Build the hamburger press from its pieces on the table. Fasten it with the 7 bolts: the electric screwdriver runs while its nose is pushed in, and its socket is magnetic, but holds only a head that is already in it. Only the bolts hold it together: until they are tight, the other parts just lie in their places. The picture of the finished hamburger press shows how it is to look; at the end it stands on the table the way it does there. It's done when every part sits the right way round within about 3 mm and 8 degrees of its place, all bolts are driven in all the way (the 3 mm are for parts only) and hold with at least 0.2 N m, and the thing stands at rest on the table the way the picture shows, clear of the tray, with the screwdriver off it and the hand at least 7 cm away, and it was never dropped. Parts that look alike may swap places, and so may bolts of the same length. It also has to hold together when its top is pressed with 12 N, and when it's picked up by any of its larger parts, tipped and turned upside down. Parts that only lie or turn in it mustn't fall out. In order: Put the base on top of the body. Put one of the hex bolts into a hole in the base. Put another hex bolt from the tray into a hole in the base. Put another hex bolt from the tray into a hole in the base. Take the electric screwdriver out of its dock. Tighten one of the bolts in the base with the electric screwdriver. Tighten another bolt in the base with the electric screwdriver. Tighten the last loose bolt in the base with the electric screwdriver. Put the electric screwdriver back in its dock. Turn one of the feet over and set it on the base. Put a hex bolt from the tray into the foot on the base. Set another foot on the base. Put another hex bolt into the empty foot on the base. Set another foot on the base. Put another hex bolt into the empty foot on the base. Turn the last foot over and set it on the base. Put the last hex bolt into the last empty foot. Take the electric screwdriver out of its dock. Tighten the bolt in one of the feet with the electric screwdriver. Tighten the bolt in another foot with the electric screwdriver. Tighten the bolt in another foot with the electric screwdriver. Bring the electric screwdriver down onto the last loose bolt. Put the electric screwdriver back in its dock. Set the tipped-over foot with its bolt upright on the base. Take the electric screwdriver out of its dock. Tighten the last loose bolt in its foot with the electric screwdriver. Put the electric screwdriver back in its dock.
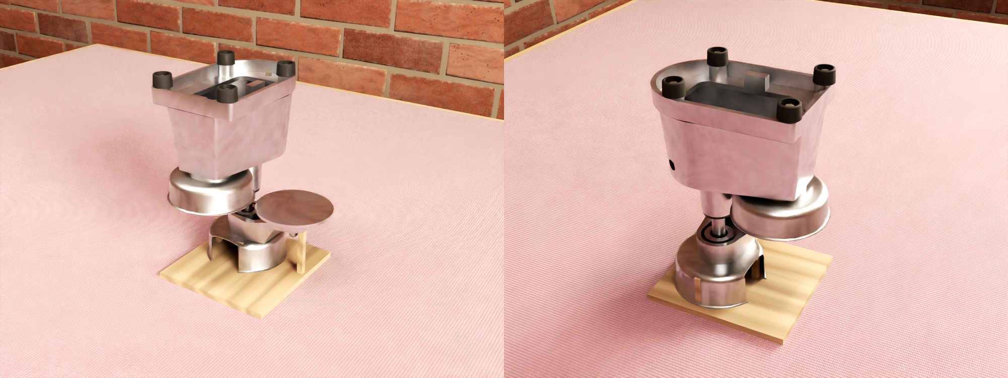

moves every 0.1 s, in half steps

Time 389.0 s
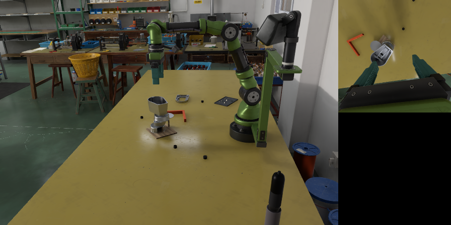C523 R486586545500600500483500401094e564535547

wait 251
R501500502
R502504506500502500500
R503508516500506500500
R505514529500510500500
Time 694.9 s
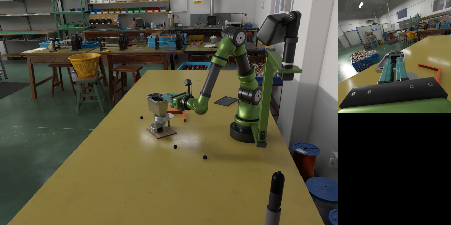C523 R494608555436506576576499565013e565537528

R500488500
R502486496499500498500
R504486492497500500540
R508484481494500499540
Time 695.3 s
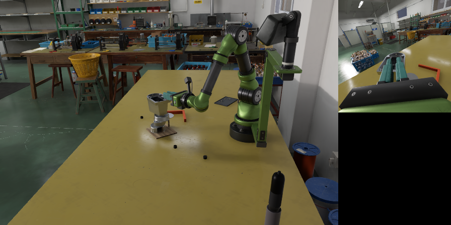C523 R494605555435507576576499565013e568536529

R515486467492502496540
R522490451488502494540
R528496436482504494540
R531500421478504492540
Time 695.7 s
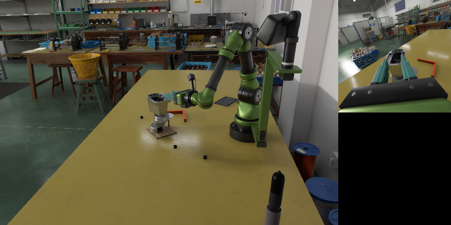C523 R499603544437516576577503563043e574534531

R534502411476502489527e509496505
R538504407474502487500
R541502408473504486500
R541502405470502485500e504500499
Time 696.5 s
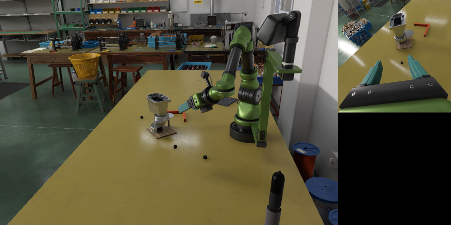C523 R516605505447557563580511558070e576534529

R540506400467498478500
R538506400467498478500e477510488
R538504400467498478500
R539504402467496475500
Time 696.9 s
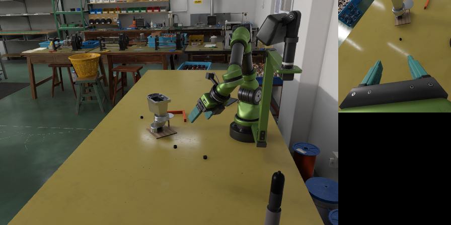C523 R525606482457579545581512557070e573535526

R542506402466496474500
R543506404464496475500
R543504401463496473500
R544502398465496472500
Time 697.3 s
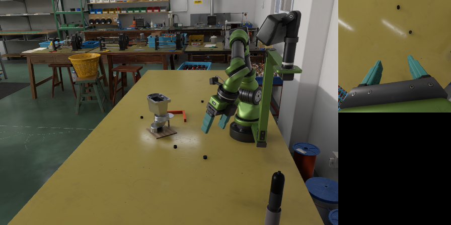C523 R536606458476596517582510557070e569538522

R541500398465496472500
R541500398463496471500
R544500398462496469500
R546500398464496468500
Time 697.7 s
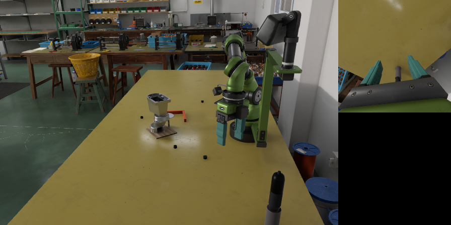C523 R546606435499600490582507557070e563543516

R549498399464496468500
R547496403465498469500
R540496409466498471500
R532498422471498474500
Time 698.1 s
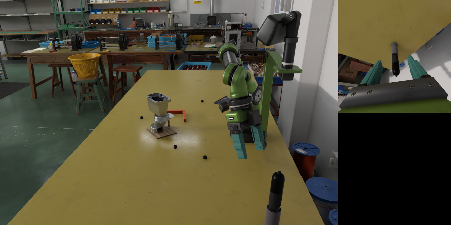C523 R557605413522591466581502558070e556550510

R526496440475500479500
R517496458483500485500
R507500474490500490500
R504502486493500495500
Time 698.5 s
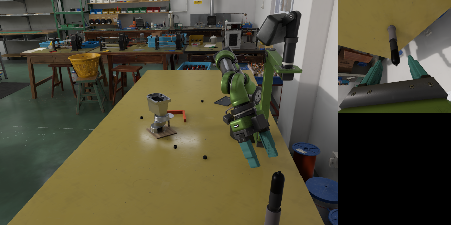C523 R561604403533583455581499559070e553555506

R501500494
hold
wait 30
R500500500500500500486
R502504499
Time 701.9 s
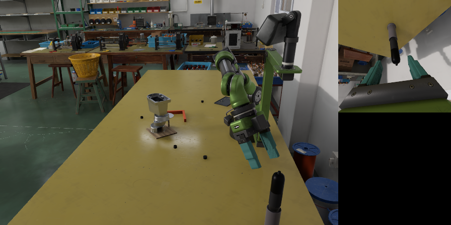C523 R561604403534582454581500558070e552556506

R503512495
R508522488
R513532484
R515540480
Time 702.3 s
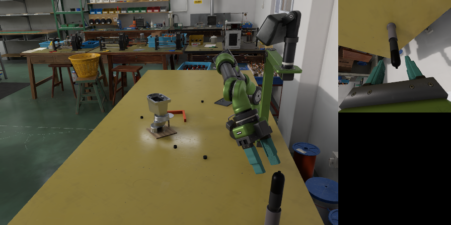C523 R563609400534582454581500558056e552558504

R518544478499498498500
R518546478
R516542479
R515536480
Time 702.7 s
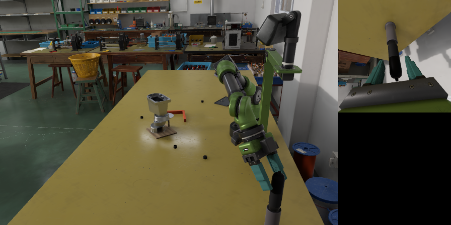C523 R567619396535582454581499559056e552563499

R512530483
R510524487
R507520489
R505512493
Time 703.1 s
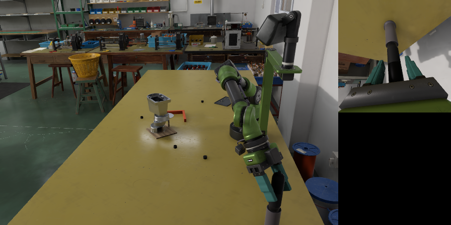C523 R570624392535582454581500559056e553566496

R502508496
hold
R502500499500500500460
R500500500500500500460
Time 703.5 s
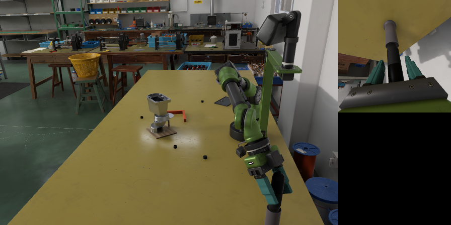C523 R570625392535582454581499559056e553567495

R500500500500500500460
R500500500500500500460
R500500500500500500490
R500500500500500500490
R500500500500500500490
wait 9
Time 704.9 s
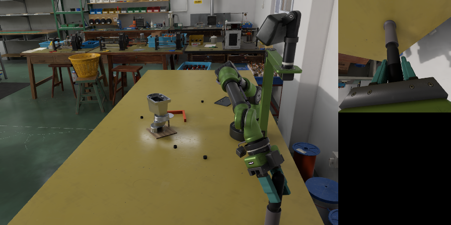C523 R570625392534582454581500559037e553567495

Re513490497
hold
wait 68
R500498500
R500494500
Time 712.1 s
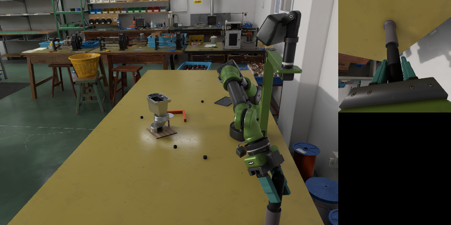C523 R570625392534582454581500559037e555565495

R500484500e494502502
R500474500
R498464501e494500505
R500454500
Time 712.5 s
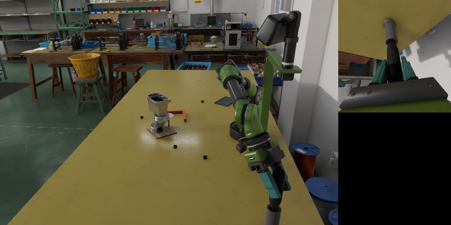C523 R570621392535582454581499559037e554565496

R500448500e503496503
R502444499
R499442498
R502440499e510496497
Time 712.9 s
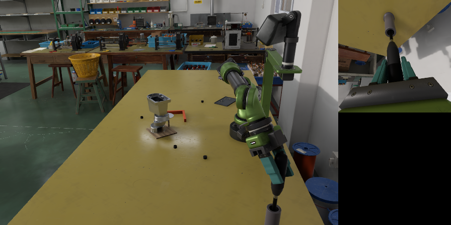C523 R570610392534582454581499559037e555564496

R498442501
R488448504502504499500e505500496
R473452509503510500500
R459460513507514502500
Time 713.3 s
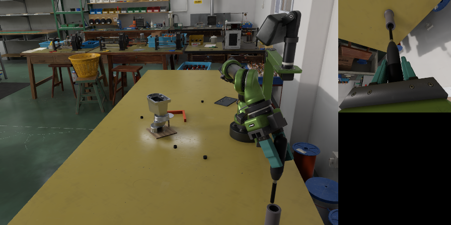C523 R567597393533582454583499556037e557563496

R447466520510518502500
R433476528510526502500
R419484537513532503500
R410490545514536501500
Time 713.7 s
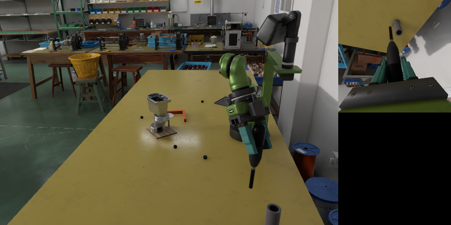C523 R552592399523587455592496539037e557560498

R407490547514538504500
R404492550514540504500
R408490551514542501500
R412488556514544501500
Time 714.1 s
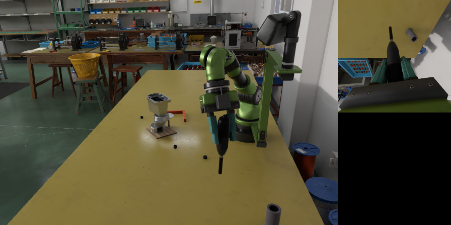C523 R531590410508591460599495509037e554558503

R415486561514544504500
R416486565511546504500
R419486568511548504500
R423486573513548503500
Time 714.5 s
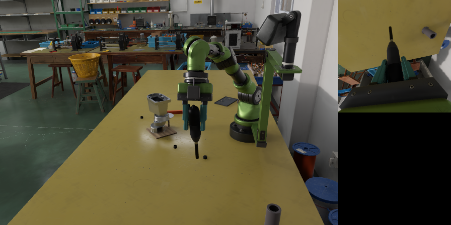C523 R513587424492595469596499473037e553555507

R425488576511548504500
R429488578509550505500
R433490580508550504500
R437486582508552504500
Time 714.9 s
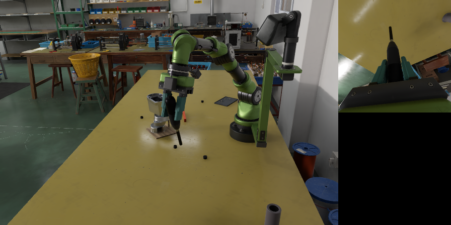C523 R499585439481596480582504443037e552552513

R443486585508552504500
R446486590508552507500
R450488594508552507500
R454488596505552506500
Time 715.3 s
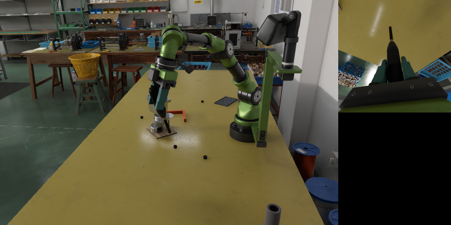C523 R485582461472596496548511413037e552549518

R460490597505552506500
R464488599505552506500
R465486600505552509500
R469486602505552509500
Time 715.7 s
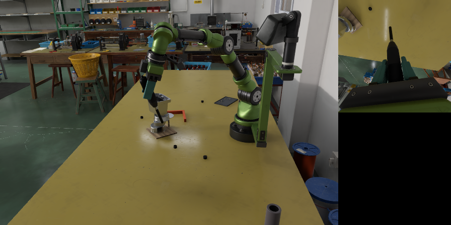C523 R476580483468594512509516402037e553545524

R475486603503552507500
R479486602503550507500e500490528
R484488601505550509500
R486488601503548510500
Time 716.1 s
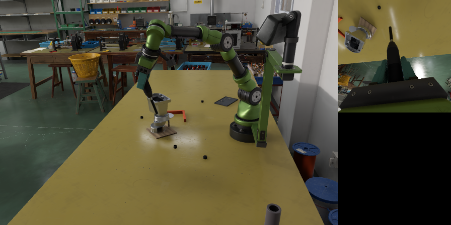C523 R472577503469592525475517405037e553543530

R491488603503548510500
R493486603503548510500
R498486602503546510500
R502486601504546512500
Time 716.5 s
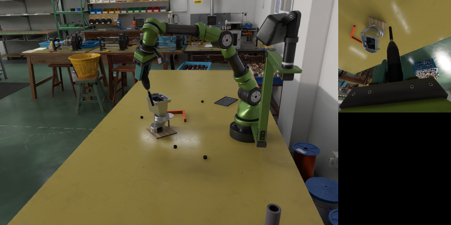C523 R469574529474588539437515424037e555541535

R505486604504546512500
R509488603502544512500
R512488604502544512500
R512490604504542512500
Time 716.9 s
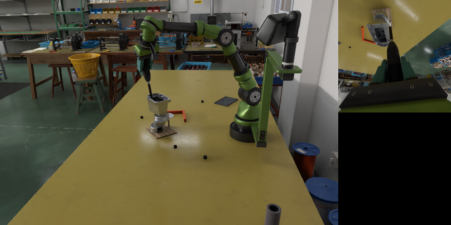C523 R471572552482585549414509451037e556539540

R512492598504540512500
R513492590503538510500
R513492577503532510500
R513494564503526507500
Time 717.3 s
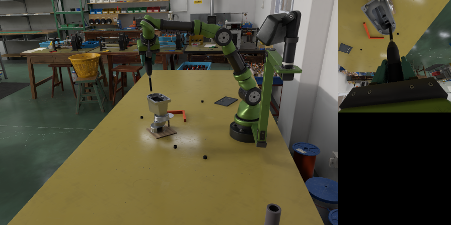C523 R474571572490583555403503478037e556539544

R511494548502520506500
R505496532503512503500
R504498517501506502500
R501498507
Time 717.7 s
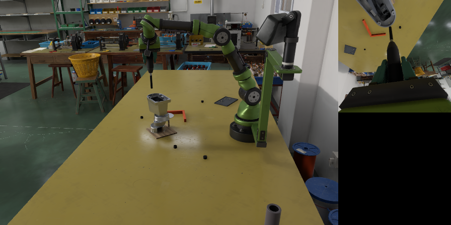C523 R476570580493582557401500488037e556539545

hold
hold
R502498499
hold
hold
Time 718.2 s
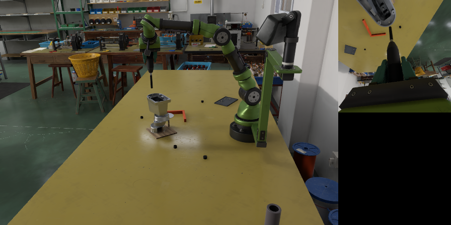C523 R476570580493582557401500488037e556539546

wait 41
R500500500
hold
R500502497503500500500
R502506496504500502500
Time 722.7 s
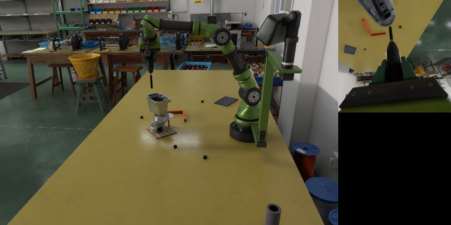C523 R476570580493582557401500488037e556539545

R502510493506500501500
R504514492507500502500
R504518489508502501500
R504518489508500501500
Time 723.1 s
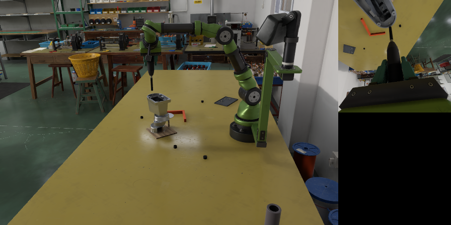C523 R476574578492578562401499489037e558538544

R504518489510500502500
R504514492508500504500
R504512492506500501500
R503510495504500499500
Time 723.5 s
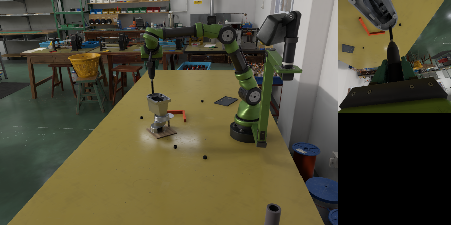C523 R477577577491574567401499489037e560537543

R499506496503500500500
hold
hold
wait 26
R502500499
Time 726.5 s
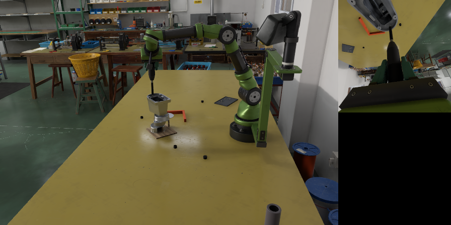C523 R477578576491573568401499489037e560537543

R502502499
R500504500
R500504500
R501508502
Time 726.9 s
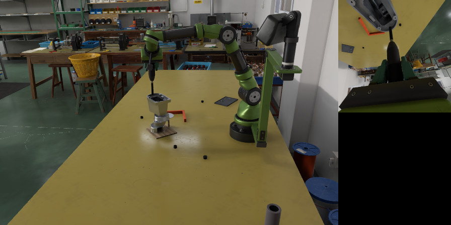C523 R477579576491573568401498488037e560537543

R501510502
R501510502
R501512502
hold
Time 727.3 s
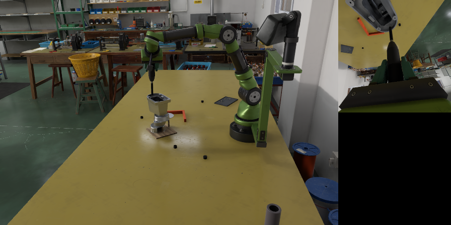C523 R477580576490573568401497488037e560537543

R501508502
R500508503497502497500
R499508506495502497500
R499510508492500496500
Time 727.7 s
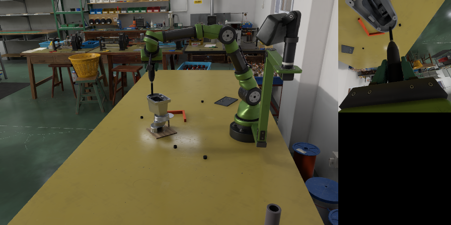C523 R477580577491574567401498489037e560537543

R500510510492500496500
R499508511492500496500
R499508511492500496500
R499510511492500496500
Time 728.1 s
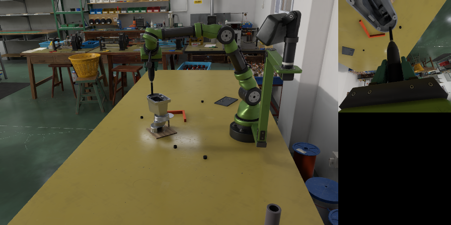C523 R476580579492578562401498489037e559537544

R499510511492500496500
R500508510493500495500
R499508508495500497500
hold
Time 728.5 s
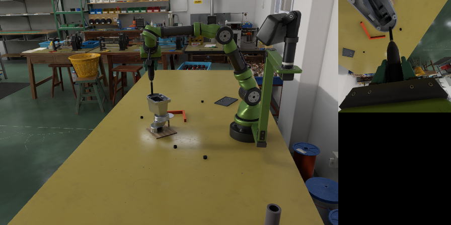C523 R476580581492581558401499488037e558538546

hold
hold
hold
Re497502487
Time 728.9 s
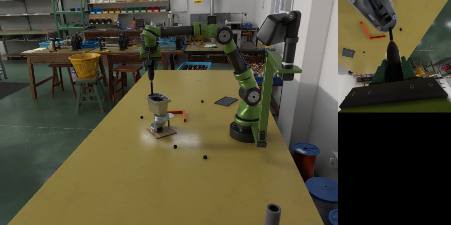C523 R476580581492581558401499488037e558538546

hold
hold
hold
hold
R501510502
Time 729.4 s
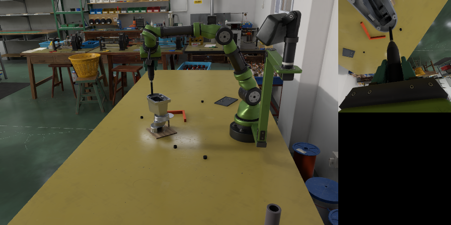C523 R476580581492581558401499488037e558538544

R501512502
R501512502
R501512502
hold
